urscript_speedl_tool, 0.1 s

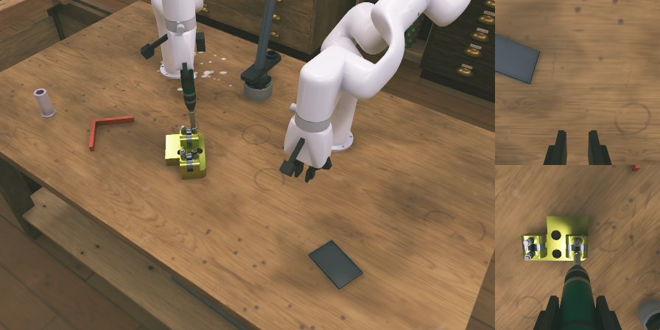R -159 683 988, 0 100 1, -11 -1 99, 35. L 141 756 712, 0 100 0, -83 0 56, 21. Camera 947, 0 72 69, 100 -1 0

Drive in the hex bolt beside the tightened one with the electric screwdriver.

speedl(in_tool([0.000, 0.000, 0.000, 0.00, 0.00, 0.00]), a=5) # right
rq_move(252) # right
speedl(in_tool([0.000, 0.000, 0.000, 0.00, 0.00, 0.00]), a=5) # left
rq_move(196) # left
